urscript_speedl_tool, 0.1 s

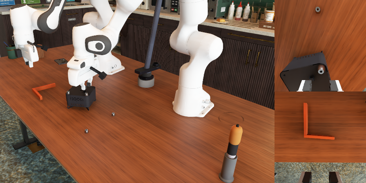R -550 420 1201, 0 100 0, 68 0 -73, 28. L -233 475 1060, -1 100 1, -41 0 -91, 28. Camera 1368, 1 43 90, 100 -1 0

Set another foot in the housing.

speedl(in_tool([0.000, -0.001, 0.000, 0.00, 0.00, 0.00]), a=5) # right
rq_move(165) # right
speedl(in_tool([0.135, 0.000, 0.045, 0.00, 0.00, -0.17]), a=5) # left
rq_move(153) # left
